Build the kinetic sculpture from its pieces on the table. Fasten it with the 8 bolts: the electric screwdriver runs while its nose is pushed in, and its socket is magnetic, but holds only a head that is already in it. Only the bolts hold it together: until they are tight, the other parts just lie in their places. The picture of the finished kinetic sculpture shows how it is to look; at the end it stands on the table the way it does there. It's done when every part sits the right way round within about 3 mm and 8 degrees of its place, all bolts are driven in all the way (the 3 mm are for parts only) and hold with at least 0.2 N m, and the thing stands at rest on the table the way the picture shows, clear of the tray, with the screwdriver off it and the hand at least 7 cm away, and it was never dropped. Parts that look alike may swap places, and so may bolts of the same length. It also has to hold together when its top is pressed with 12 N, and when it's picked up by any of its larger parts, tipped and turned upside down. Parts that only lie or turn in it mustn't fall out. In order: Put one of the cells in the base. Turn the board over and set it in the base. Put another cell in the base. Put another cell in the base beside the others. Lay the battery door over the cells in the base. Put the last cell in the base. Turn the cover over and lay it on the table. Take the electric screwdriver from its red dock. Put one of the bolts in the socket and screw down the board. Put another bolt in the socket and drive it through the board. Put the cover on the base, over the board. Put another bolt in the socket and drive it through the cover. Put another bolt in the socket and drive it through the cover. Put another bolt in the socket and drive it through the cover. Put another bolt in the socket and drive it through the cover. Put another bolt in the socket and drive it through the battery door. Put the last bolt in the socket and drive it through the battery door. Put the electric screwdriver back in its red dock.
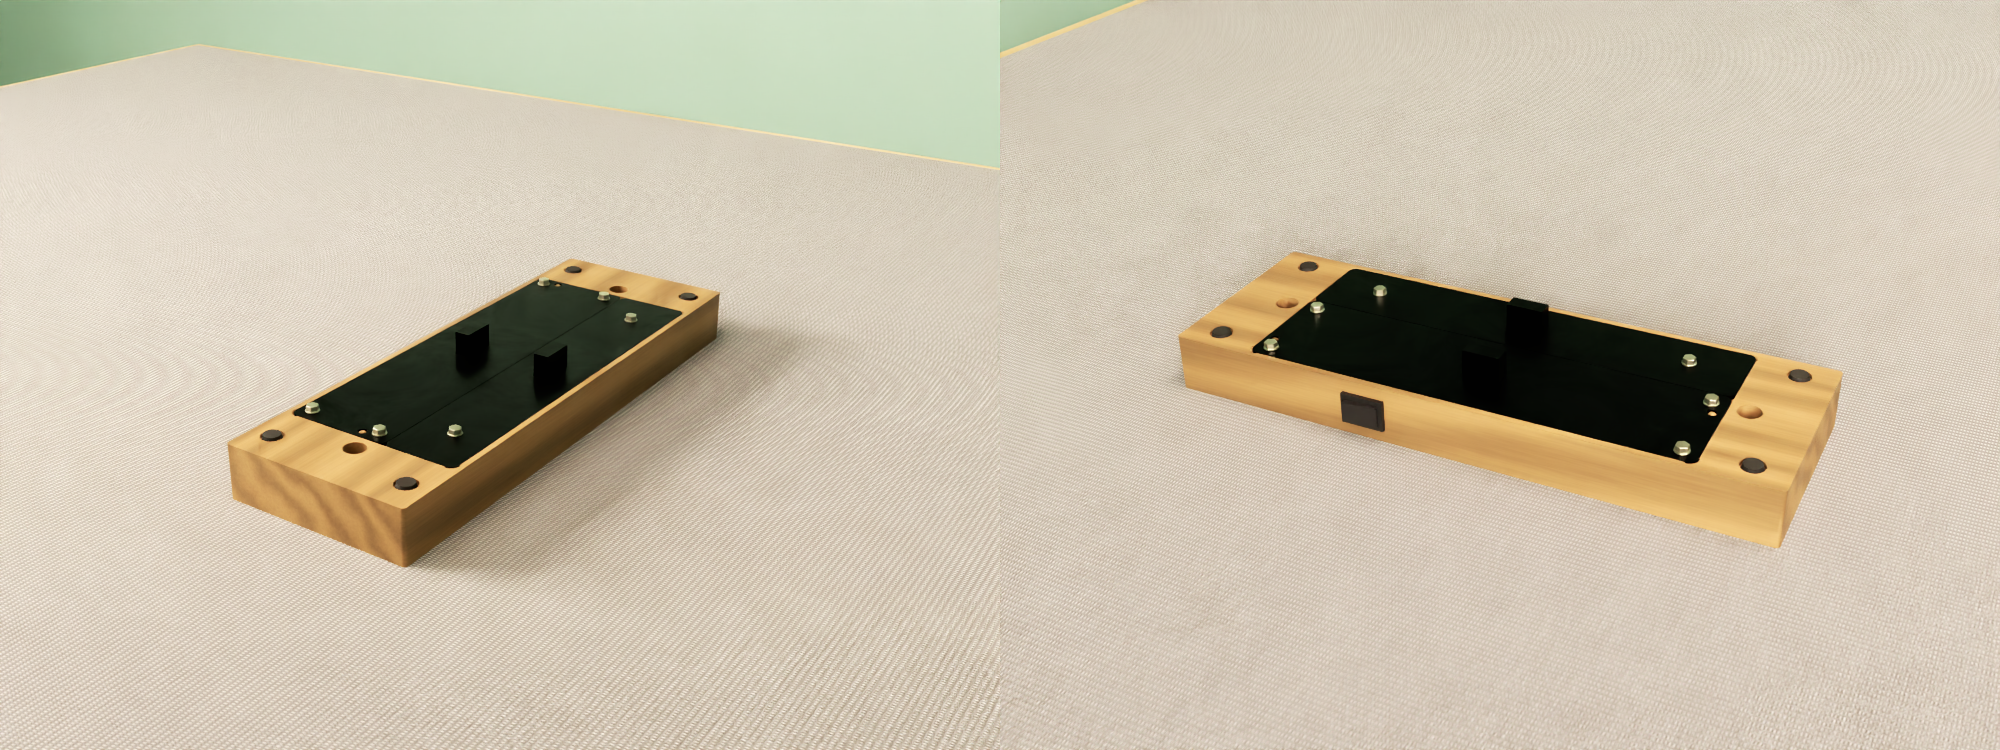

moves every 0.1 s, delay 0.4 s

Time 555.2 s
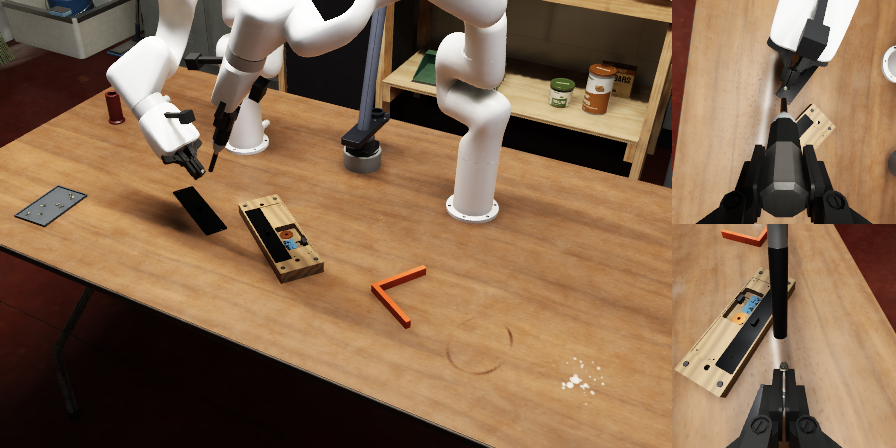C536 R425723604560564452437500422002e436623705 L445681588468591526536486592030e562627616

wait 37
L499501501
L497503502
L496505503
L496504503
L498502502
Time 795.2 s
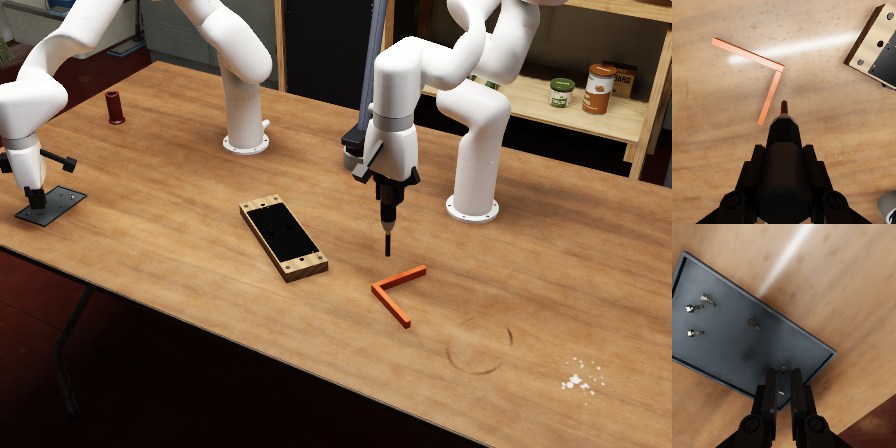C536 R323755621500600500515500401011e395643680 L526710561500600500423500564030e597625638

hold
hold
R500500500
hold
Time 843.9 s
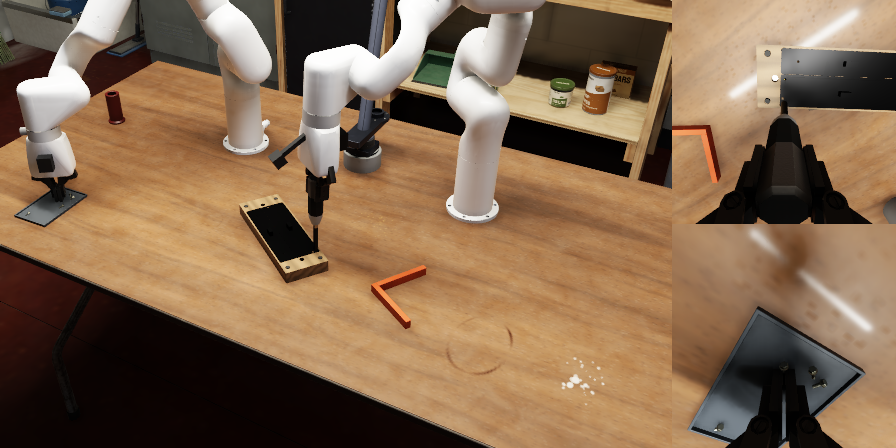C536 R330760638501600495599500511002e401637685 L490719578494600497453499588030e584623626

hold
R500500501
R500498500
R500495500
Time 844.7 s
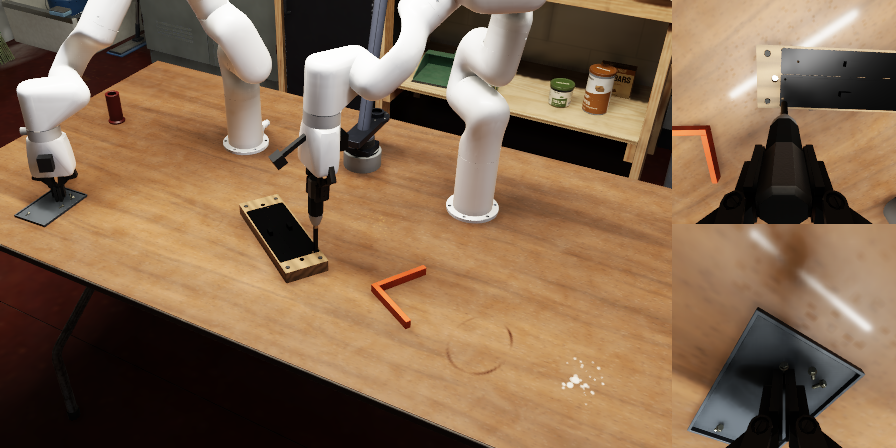C536 R330760638501600495599500511002e401637685 L490719578494600497453499588030e584623626

hold
hold
hold
hold
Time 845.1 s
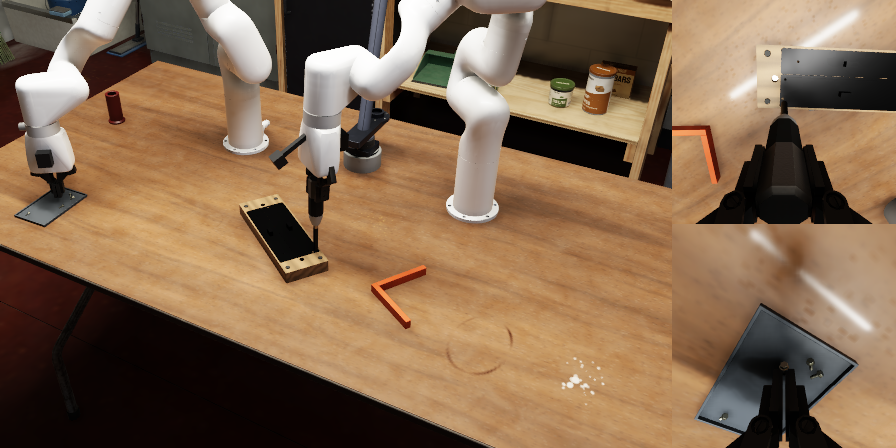C536 R329757638501600495599500511002e402635686 L490719578494600497453500588030e584623626

L503506501
hold
L503506501
hold
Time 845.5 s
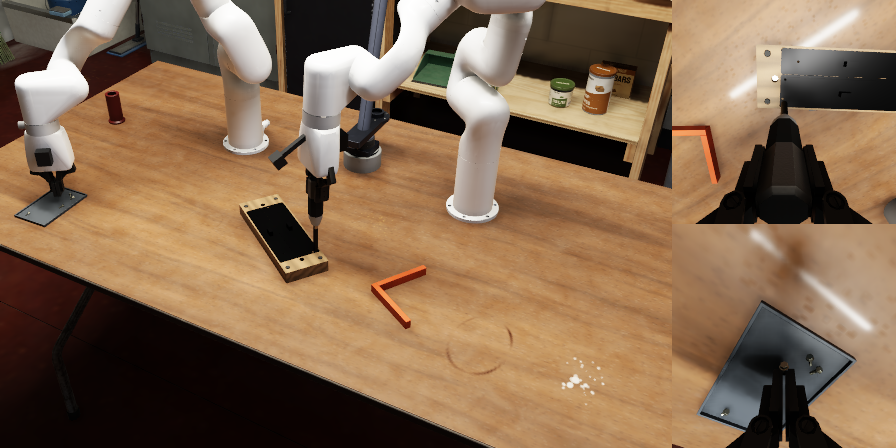C536 R329756638501600495599500511002e403635686 L490719578494600497453500588030e584623626

L503507501
hold
hold
hold
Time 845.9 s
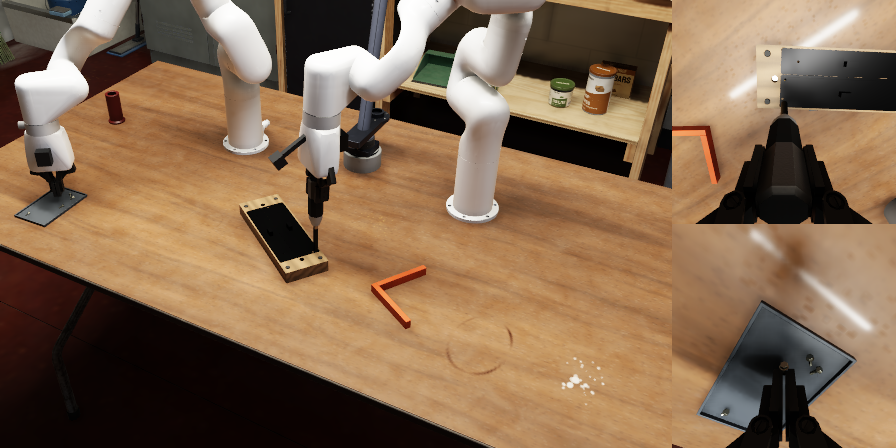C536 R329756638501600495599500511002e403635686 L490719578494600497453500588030e584623626

hold
hold
hold
L503507501
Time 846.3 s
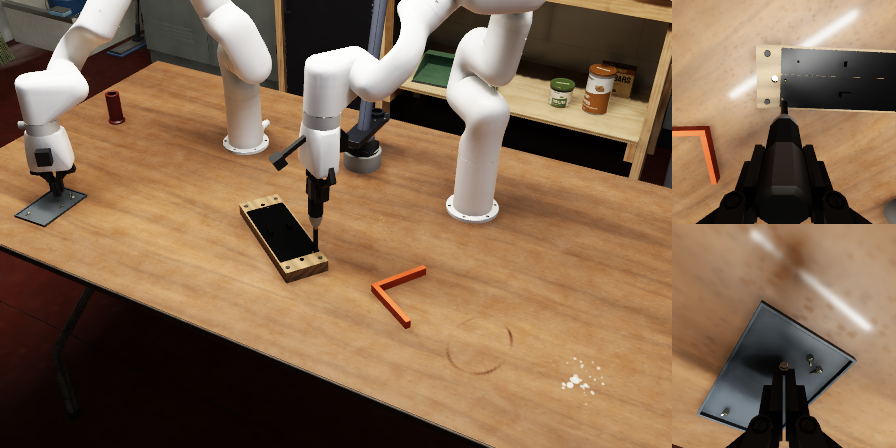C536 R330756638501600495599500511002e403635686 L490720578494600497453499588030e583623626

hold
hold
hold
hold
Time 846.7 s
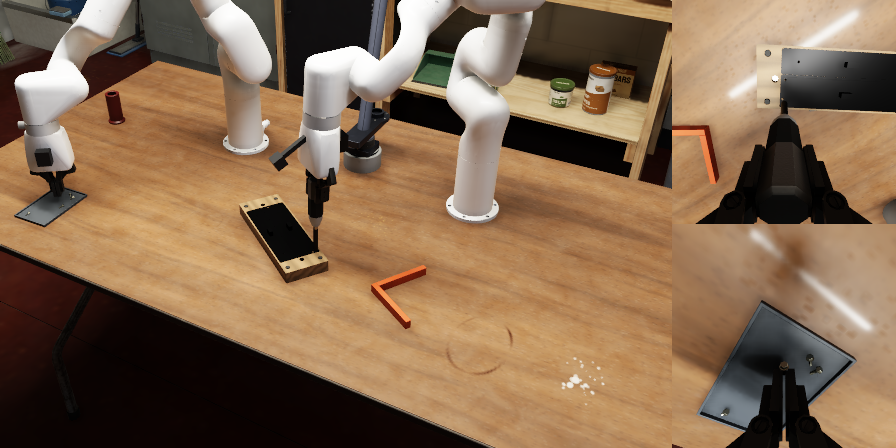C536 R330756638501600495599500511002e403635686 L490720578494600497452499588030e583623626

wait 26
L502504501
L501500500500498498500
L500499500500497498500
L500500500500496499500
L499499499500497499500
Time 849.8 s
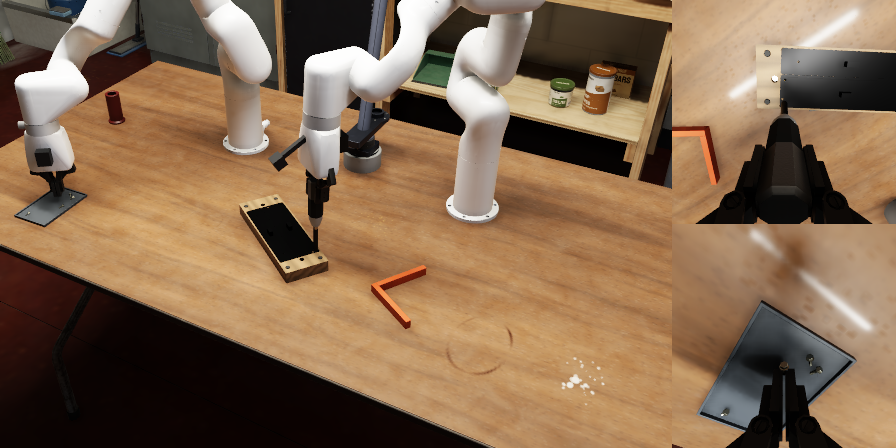C536 R329756638501600495599500511002e403635686 L490720578494600497453499588030e583623626

L499498499
L499496499
L499495499
L499493499
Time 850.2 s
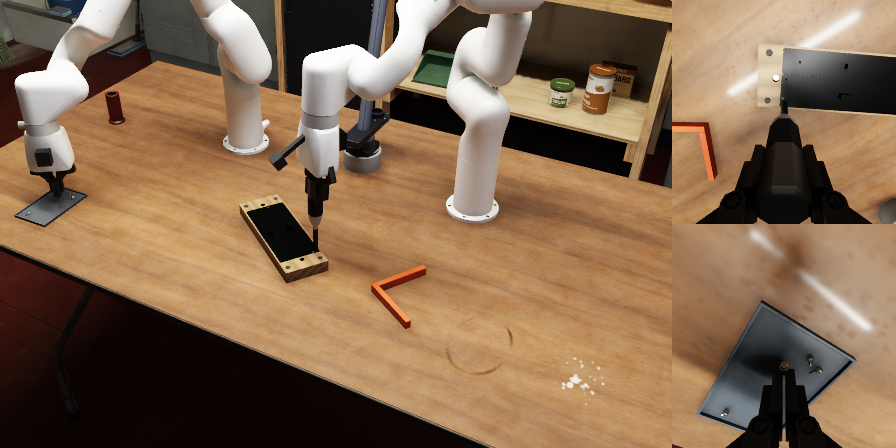C536 R330756638501600495599500511002e403635686 L490719578495600497449500586030e583623626

L500492499
hold
L501497500
hold
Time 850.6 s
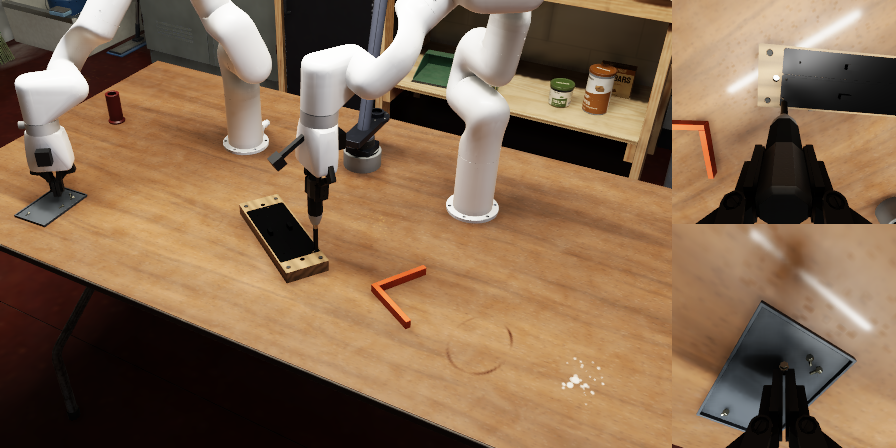C536 R329756638501600495599500511002e403635686 L489718578495600498449500586030e582623626

hold
hold
hold
hold
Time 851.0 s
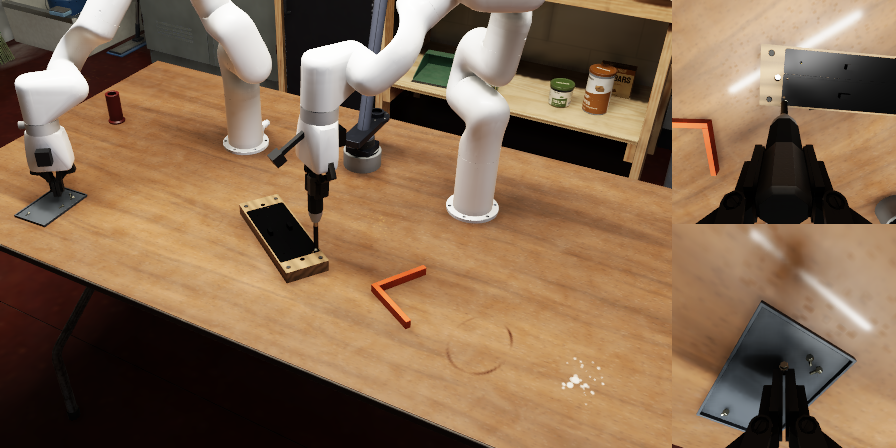C536 R329756638501600495599500511002e403635686 L490717578496600497449500586030e583623626

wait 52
R500497500 L500496500
R500490500 L499491500
R506481497499495499500 L493481502501503502500
R518474493498486498500 L484470505503508503500
R527476490497477497500 L474464506504516506500
R528481490495471497500 L465465507505523510500
R528488491494467497500 L460467507506527513500
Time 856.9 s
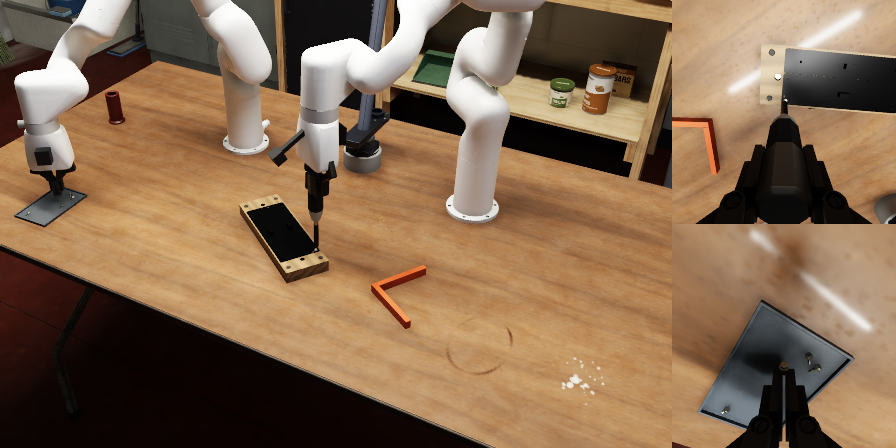C536 R330755638501600495599500511002e403635686 L490715578496600497449500586030e584623626

R527490491493466497500 L458468506505528514500
R528491490492466498500 L458466505504528516500
R526491492491466498500 L457466506503528517500
R527492491491467499500 L458470506502524516500
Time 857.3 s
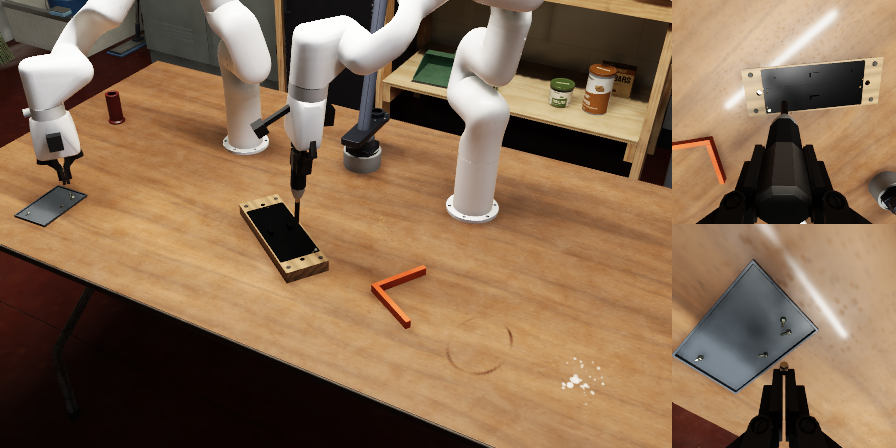C536 R339745634506599491592498540002e410630691 L479702581487599505469491595030e582623625

R528492491490467499500 L458478507501520514500
R528492492489467500500 L466490508500513510500
R528490493488466501500 L478501506500506506500
R527491492488467501500 L490506504500501502500
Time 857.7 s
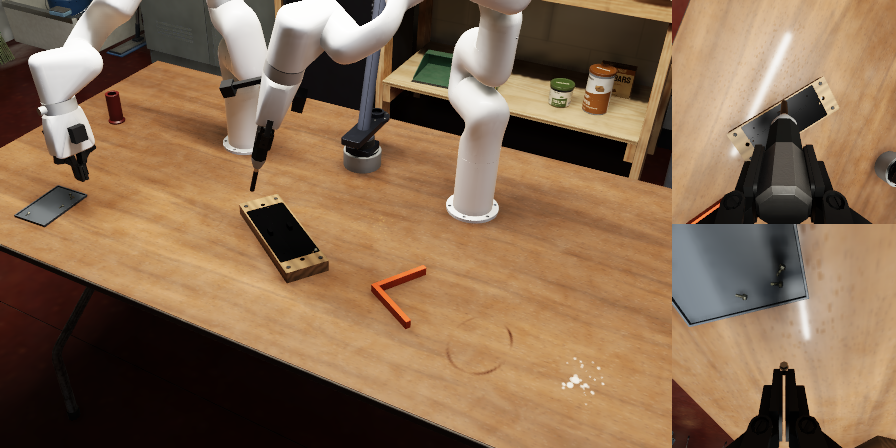C536 R350741630514598485561503579002e415628693 L462688584471594520513483598030e574624622

R527493492487467501500
R525493492486468502500
R525493491486469502500
R525492490485469503500
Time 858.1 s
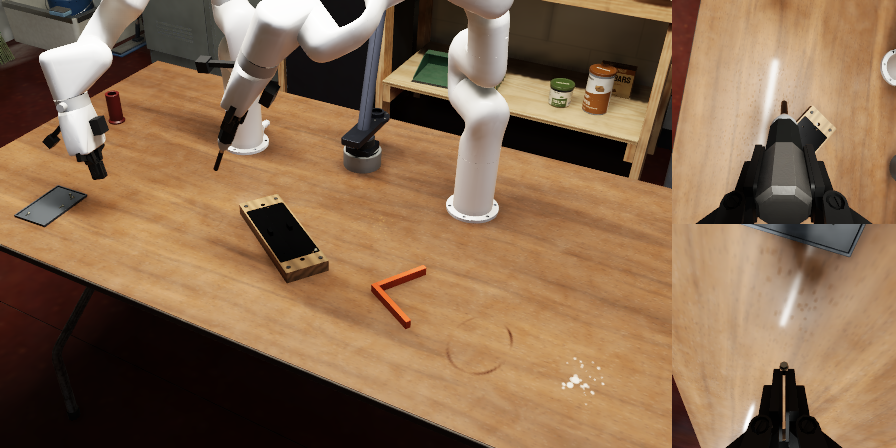C536 R362737626522595479516518597002e421626696 L448683587463589528535486593030e565625620

R526493491484469503500
R527492490483469504500
R527494490483470504500
R527493490482470505500
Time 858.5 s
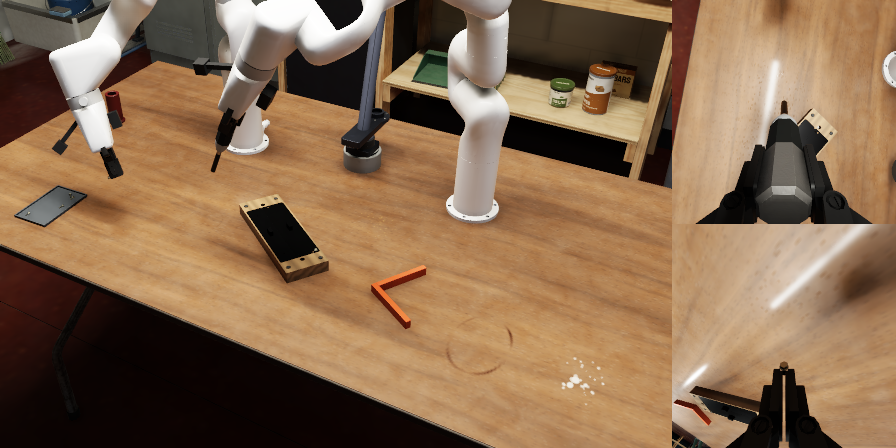C536 R373734622530591473470536588002e426625697 L447684587462588527535486593030e565625620

R527494491481471505500
R528493491480471506500
R528493492480471507500
R527492491480473507500
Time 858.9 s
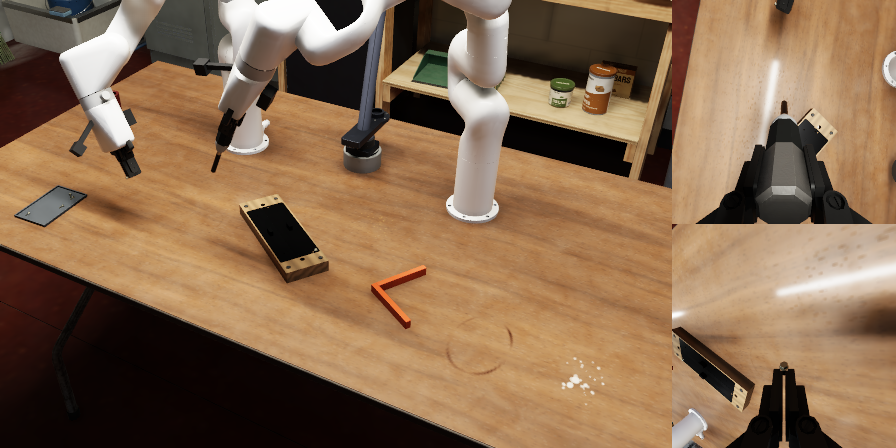C536 R385731618538587468434550556002e430624698 L447684587462588527535486593030e565625620

R529494490479473507500
R528495491478473507500
R526494491477474508500
R526495491477475508500
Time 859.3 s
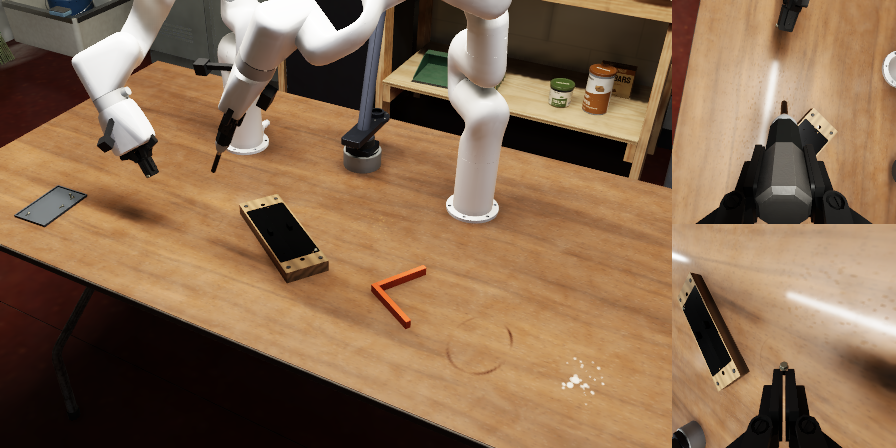C536 R396728614545581462415552508002e434623700 L447684587462589527535486593030e565625620

R526495490477476509500
R529496489477477509500e508500500
R532496487479480508500
R531499488484485506500
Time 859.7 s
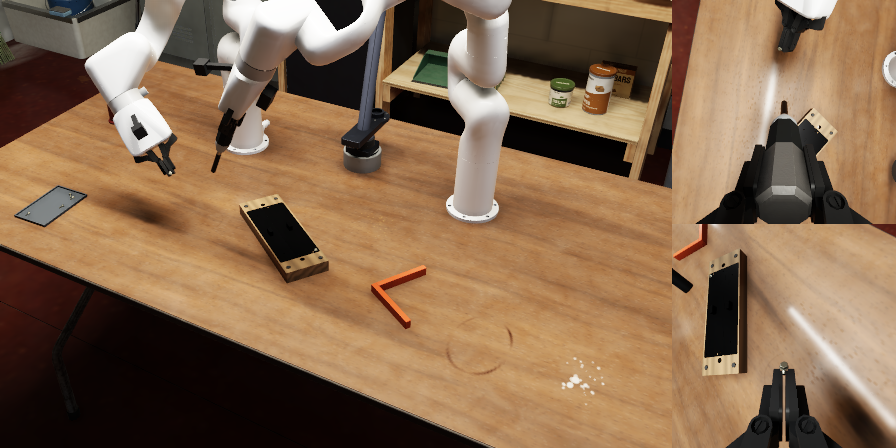C536 R408725610552574457416536460002e437623702 L447684587462589527535486593030e565625620

R523501491492493503500
R512502494
R506501497
hold
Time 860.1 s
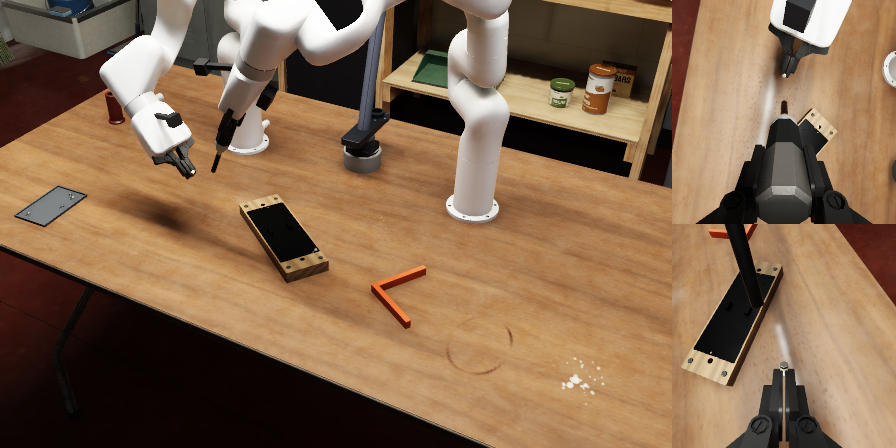C536 R420724605558566453433507426002e440623702 L447684587462589527535486593030e565625620

hold
hold
hold
hold
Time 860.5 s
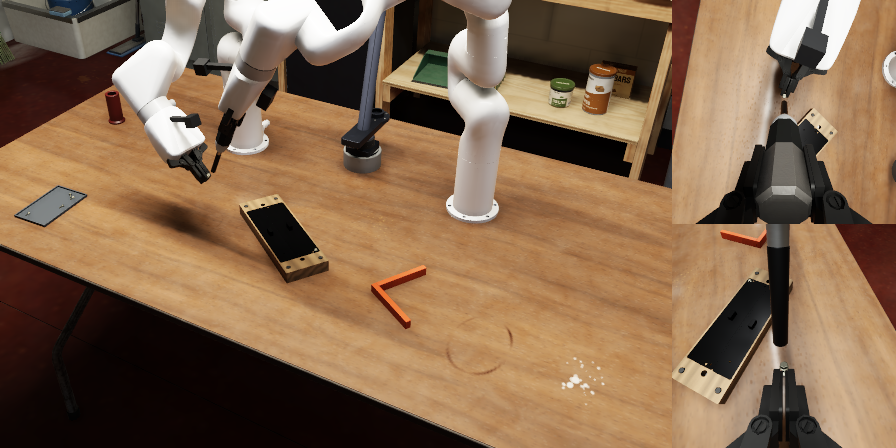C536 R427724602559565452437500422002e441623702 L447684587462589527535486593030e565625620

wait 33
L499500500
L496502501
L494504503
L495503504
L496501502
R500499500 L497502501
L498503501
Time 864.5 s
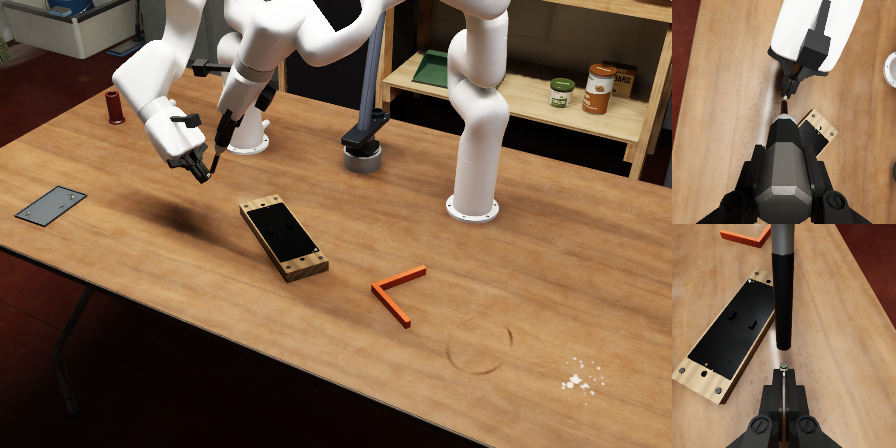C536 R427724602559565452437500422002e441623702 L446685587462589527535486593030e564626620

L499502501
hold
L500501501
L500501501501499500500
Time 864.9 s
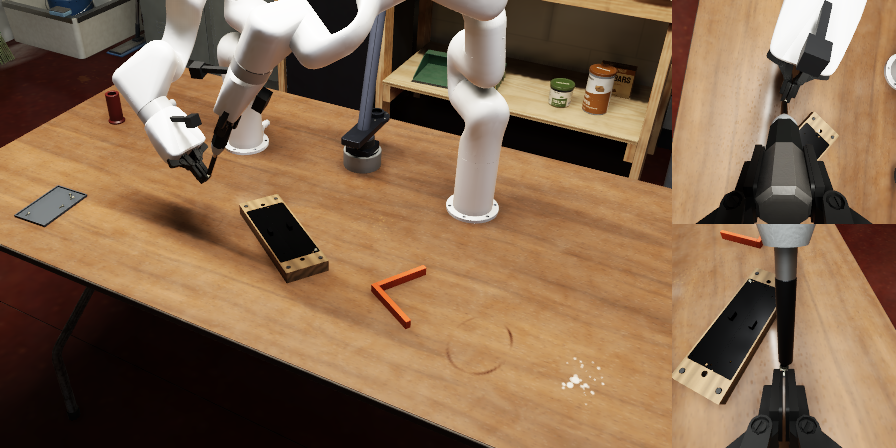C536 R427724602559565452437500422002e441623702 L444687589462589527535486593030e563626620

R500500500 L500501501503493498500
L500501501505486496500
L500500501506483495500
L500500501507483495500
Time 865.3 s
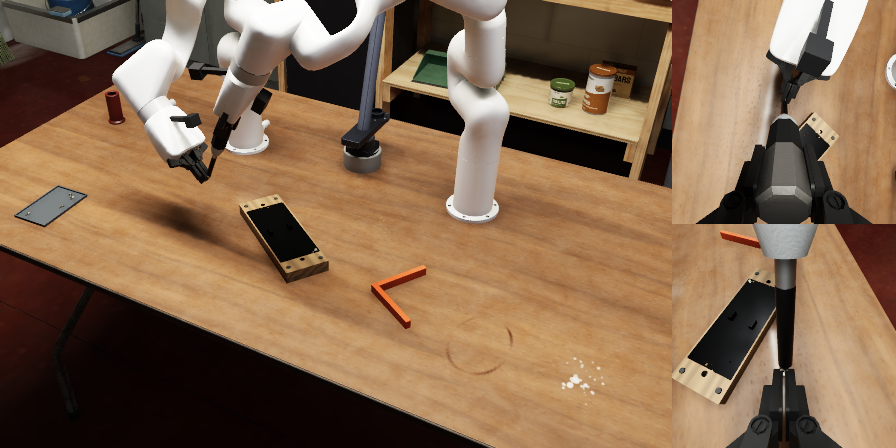C536 R427724602559565452437500422002e441623702 L444687589462588527535486593030e563626620

L500500501507483496500
L500500501506483496500
L499500501506483495500
L499500501506483495500
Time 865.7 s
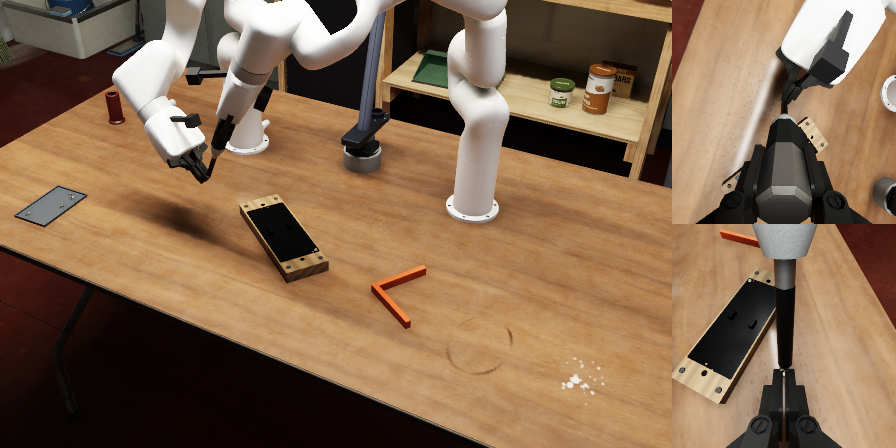C536 R427724603559565452437500422002e441623702 L444687589462589526515478596030e563626620

L499500501507483495500
L500500501507483496500
L500500501506483496500
L500500502506483496500
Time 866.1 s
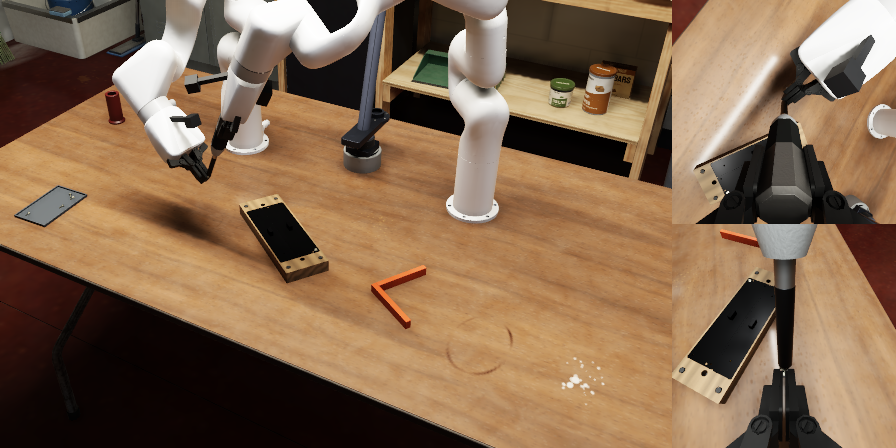C536 R427724602559565452437500422002e441623702 L444687589462589525488469594030e563626620

L499500501506484495500
L499500501507484495500
L499500501507483495500
L499500501506484496500
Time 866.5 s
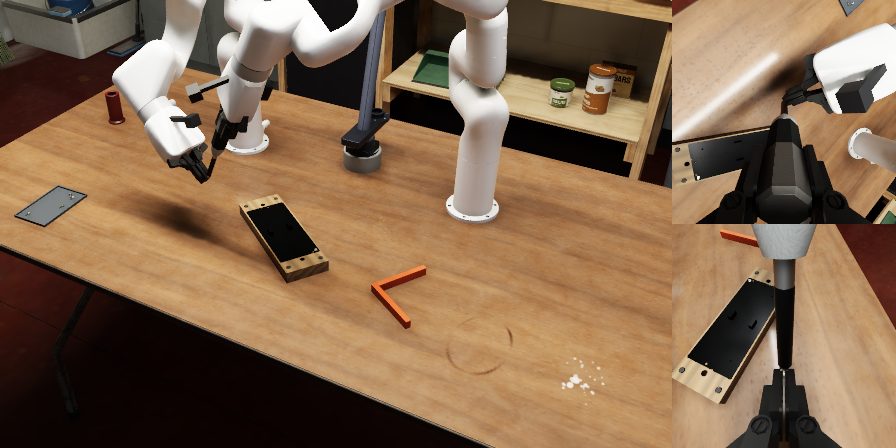C536 R427724602559565452437500422002e441623702 L444687589462590523463462585030e564626621

L499500501503491498500
hold
hold
hold
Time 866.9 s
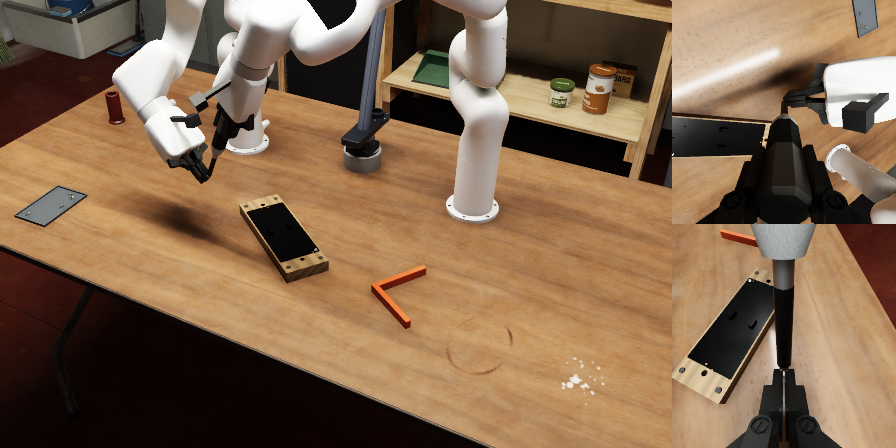C536 R427724602559565452437500422002e441623702 L444687590464590523440459569030e563626621

hold
hold
hold
hold
hold
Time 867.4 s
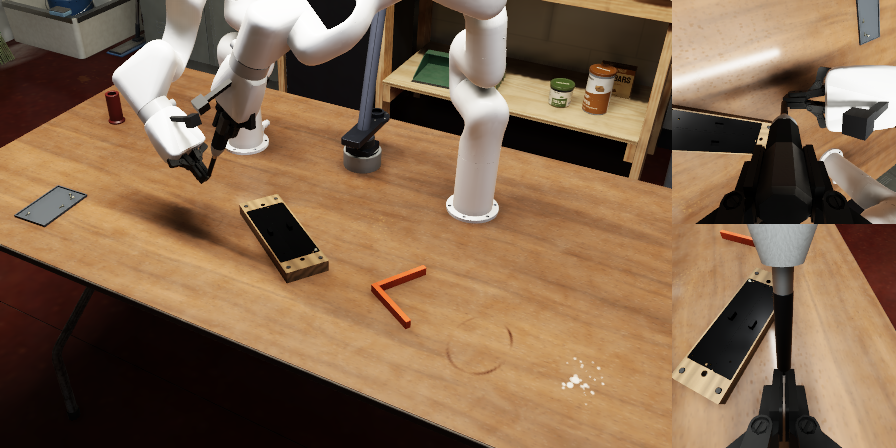C536 R427724602559565452437500422002e441623702 L444687590463590522437458565030e563626621

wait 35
L501498499
hold
L501497500
hold
hold
L500498499
L500498499
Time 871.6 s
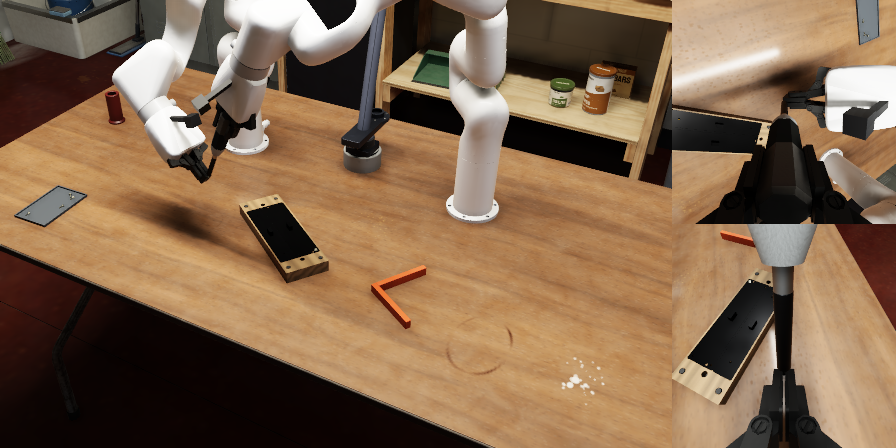C536 R427724602560565452437500422002e441623702 L444687590463590523437458565030e563626621

hold
hold
hold
hold
hold
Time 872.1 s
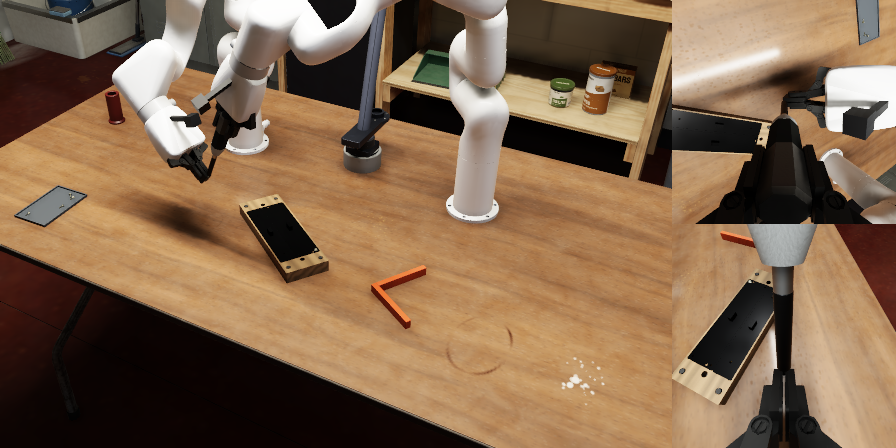C536 R427724602560564452437500422002e441623702 L444687590463590522437458565030e563626621

hold
hold
hold
hold
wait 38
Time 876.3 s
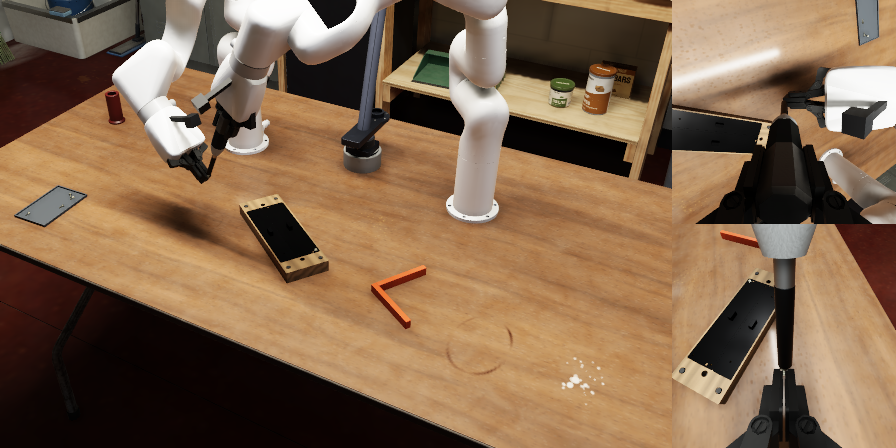C536 R427724603560565452437500422002e441623702 L444687589463590522436458565030e564626621

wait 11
L500500501
R500501500500500500503 L499500501
hold
R500500500
R497496502 L502495499
R493491505 L506491498
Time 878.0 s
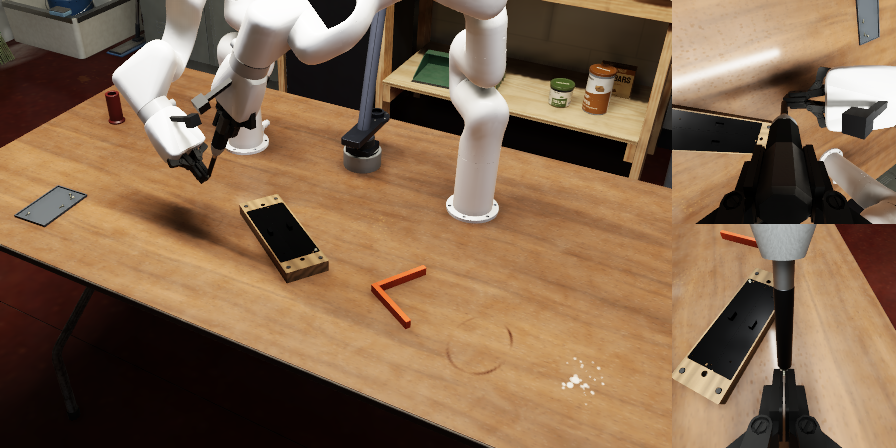C536 R427724602559565452437500422002e441623702 L444687590463590522436458565030e563626621

R479491509502502500500 L511492506497504499500
R465495513506505500500 L516501518494509498500
R452503514513512500500 L517515532490516495500
R448510513520518500500 L517524535486522493500
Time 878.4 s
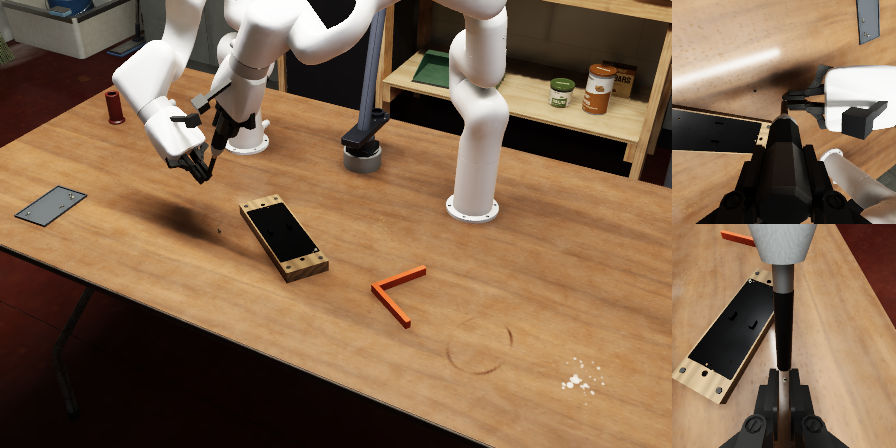C536 R427724603560565452437500422008e441623702 L444687590464590522436458565030e563626621

R446514513523523500500 L515529537484525492500
R449514513523524501500 L514530535485526491500
R450514514522525502500 L513529532487526490500
R447515514521527503500 L513533530489525489500
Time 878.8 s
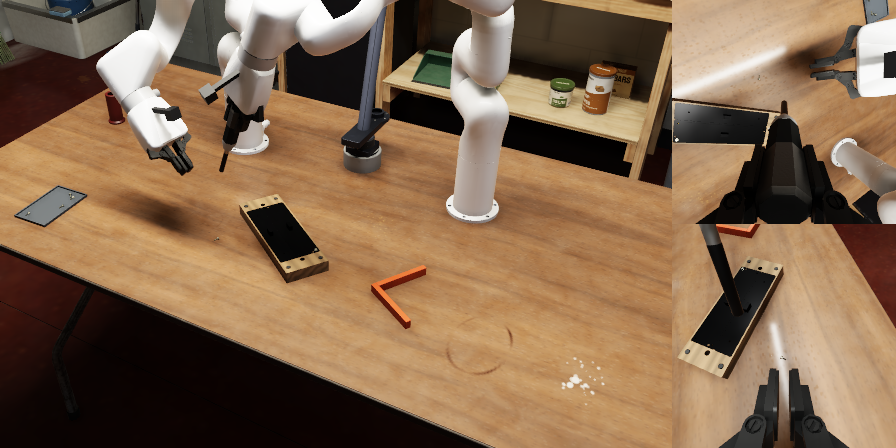C536 R414722608555569453431507428008e440623703 L450687596469593519444466575030e569624623

R448515511518528504500 L510531523492518492500
R449516509517528505500 L507528515495510496500
R448517509516529505500 L504523507498505498500
R447518509515530506500 L502518504
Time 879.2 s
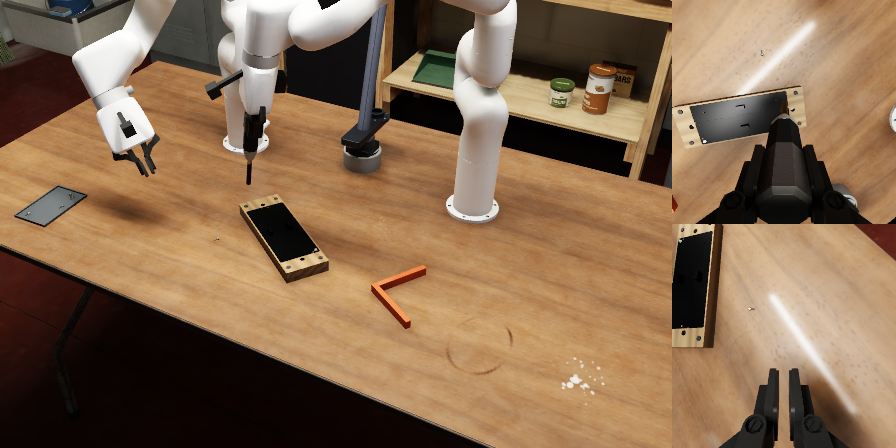C536 R391728614540583462411525462008e434623700 L456700611486599506474491596030e569624625

R446519511513531507500 L500509500
R447518510511531509500
R448520512509532509500
R452521509507530510500 L500499500
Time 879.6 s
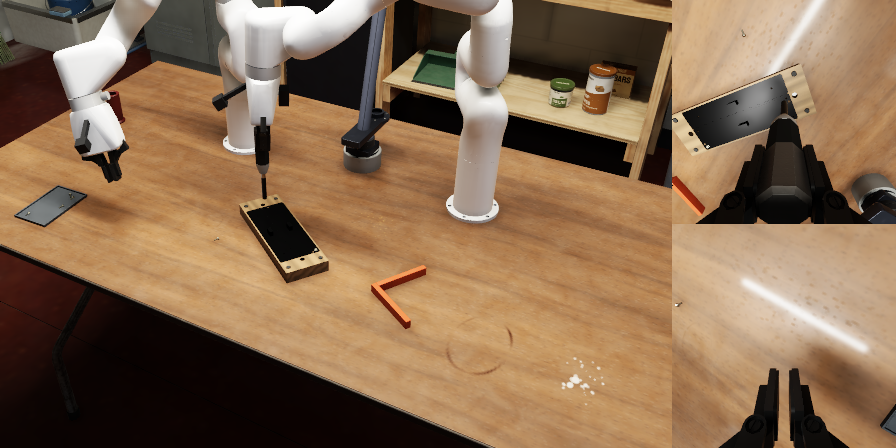C536 R369735618522593472403525507008e425625696 L459712618495600499493500600030e566625626

R456527509506526509500
R463529507504518507500
R475528505502511504500e478514488
R488521501
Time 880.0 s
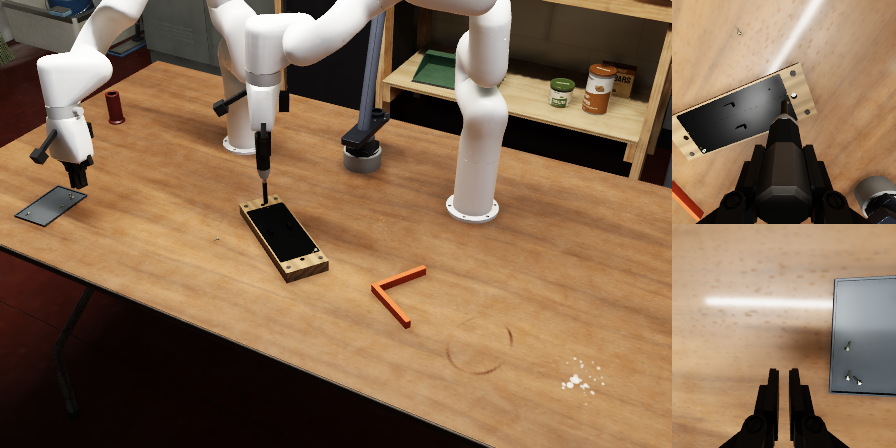C536 R347742623502598482416511552008e415628692 L459715618495600499493500600030e565625626

R497511497
hold
R500500500
hold
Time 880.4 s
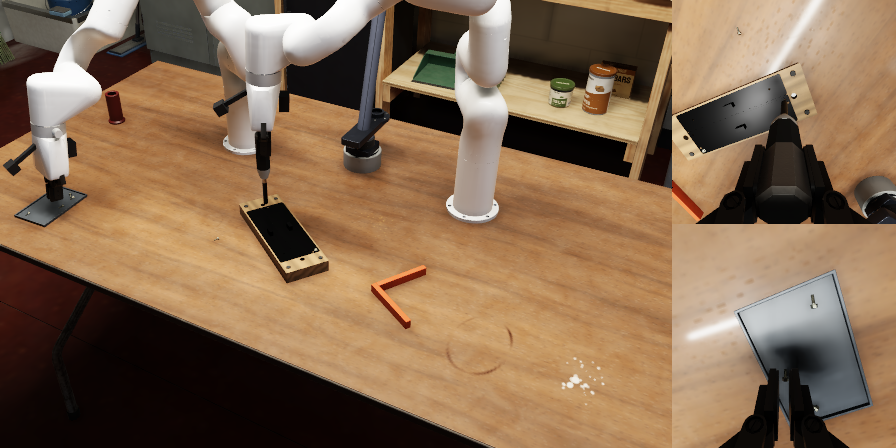C536 R331754628489599490434500575008e404634686 L459715618495600499493500600030e565625626

hold
hold
hold
hold
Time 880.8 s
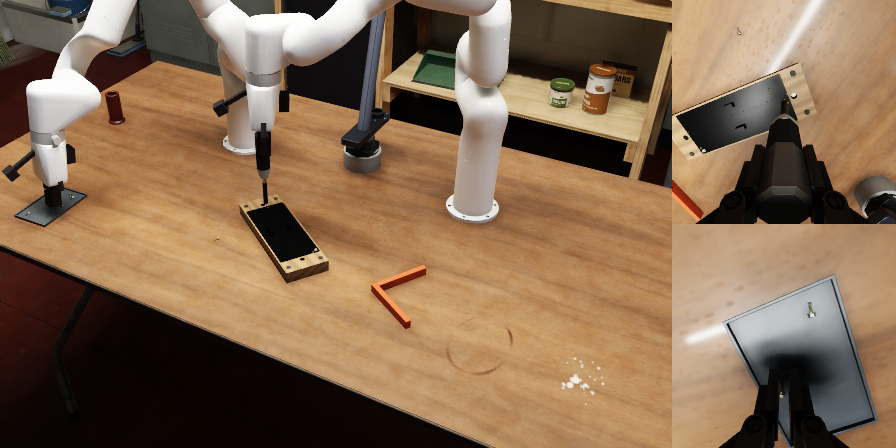C536 R330757627488599490434500575008e402636685 L459715618495600499493500600030e565625626

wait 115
R500498500 L500498500
R500492501 L502492499
R505485500500500500504 L507487496500499500500
R519479498500498500500 L519485489500496500500
R536479494501495500500 L532487482501493500500
R547484491502491500500 L540489477501490500500
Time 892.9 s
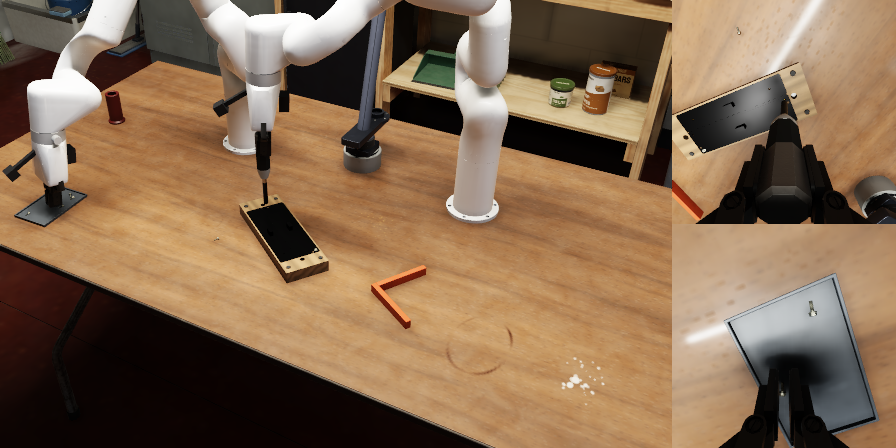C536 R330756627488599490434500575008e403636685 L459715618495600499493500600030e565625626

R553491490503489499500 L542491476501487499500e537498498
R557495488504487499500 L544495476501486498500
R555495486503486499500 L544496475501486499500
R553499488503487499500 L546497477501486498500
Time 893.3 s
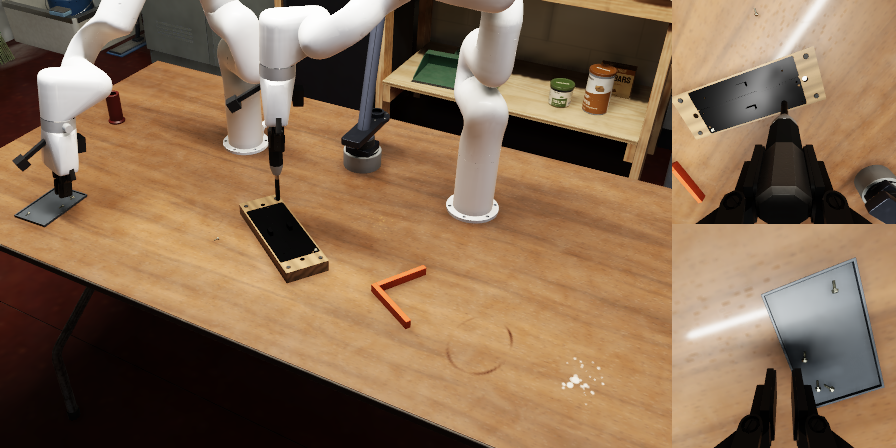C536 R340748625488599490430499572012e410631688 L469709612494600499485500599030e574623626

R553500487503487498500 L547497477500485498500
R553500484503486498500 L546497478500485499500
R554500483503486498500 L548498477500485498500
R554499484503487499500 L545499476501486498500e530511510
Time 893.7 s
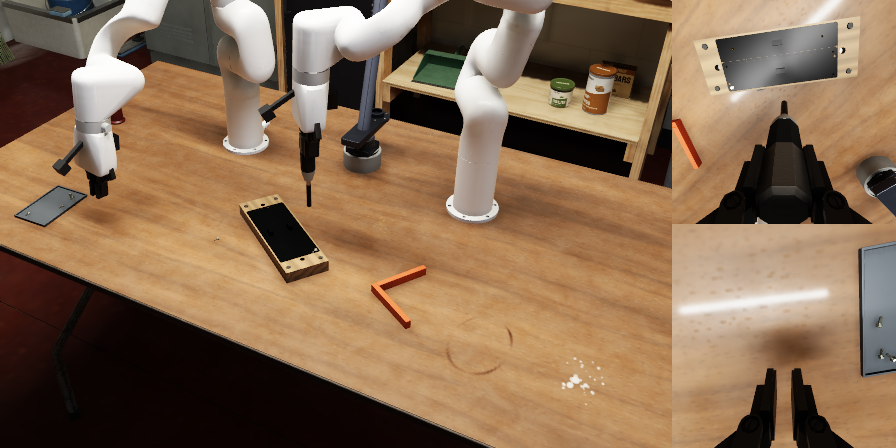C536 R364746620491599493418497557012e421626691 L488707602496600500466499594030e590623626

R554499485502486498500 L545500474500486498500
R553498486502486498500 L546500472500485499500
R550500488503487498500 L544500474500486499500
R553500486502486498500 L541503476500488499500
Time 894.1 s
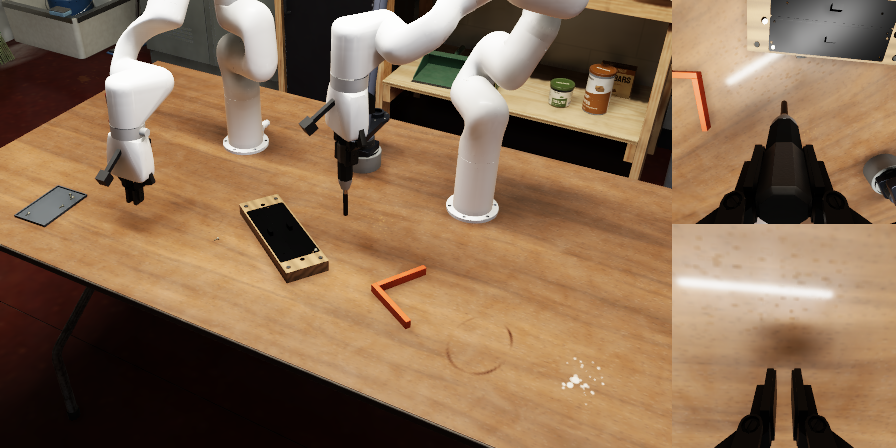C536 R386746613495600496408497540012e428625692 L508706592498600500446499584030e606627630

R552503486502487498500 L535507481500492499500
R550506487502489498500 L524508487500496499500e508506506
R541507489501493499500 L513508494
R528510493500496499500
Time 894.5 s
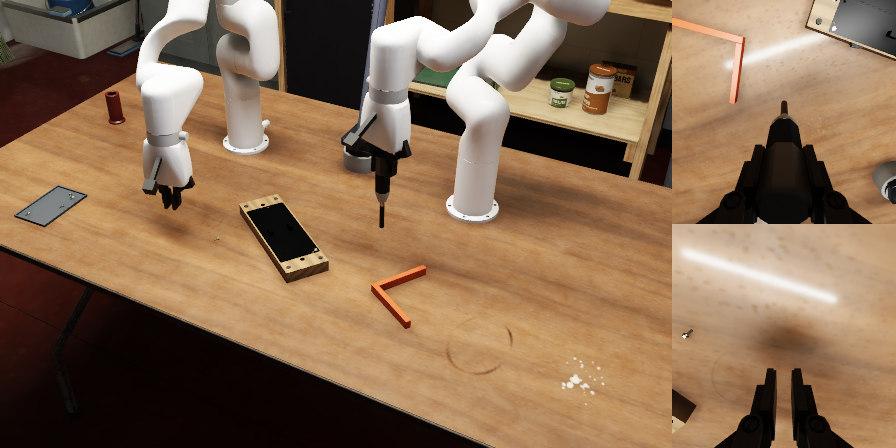C536 R409745607497600498402498520012e432625692 L526707581499600500430499571030e617632636

R516510496 L501501499
R504506498
hold
hold
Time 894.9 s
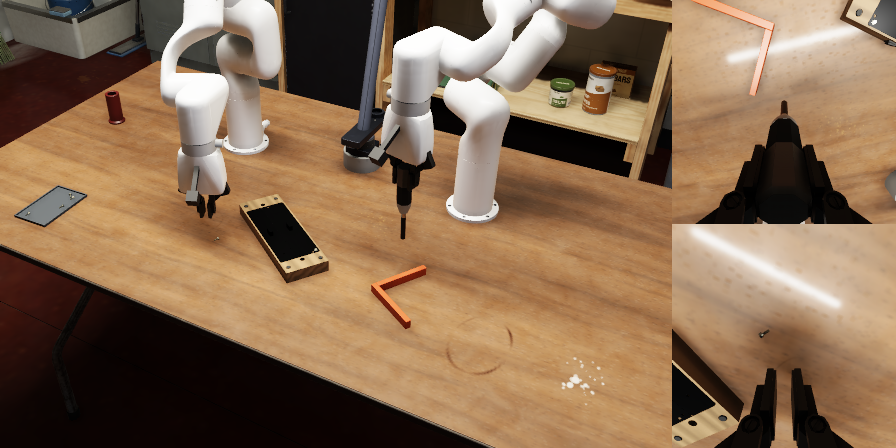C536 R428748602499600500400499506012e432626688 L536711576500600500426500567030e620635640

hold
hold
hold
hold
hold
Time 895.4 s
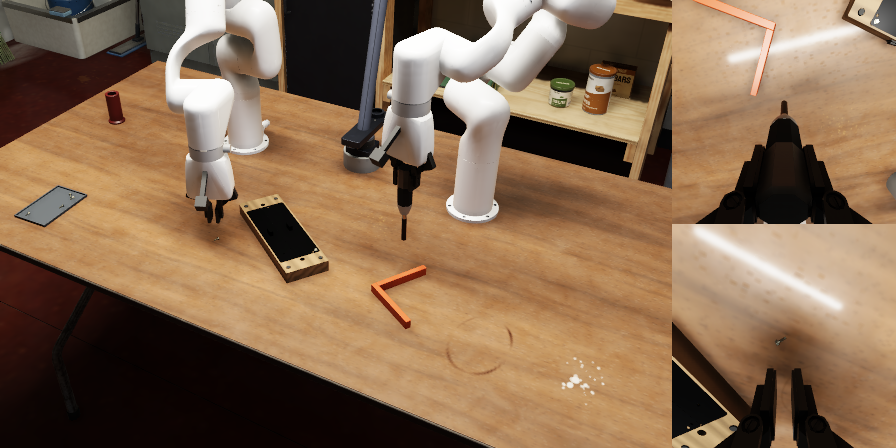C536 R431750601500600500400500506012e431626685 L536711576500600500426500567030e620635640

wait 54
R500495500500499500500
R501489500500498500497
R501484499500489500500
R501483500500478500500
R499482500500469501500
R500483498500466501500
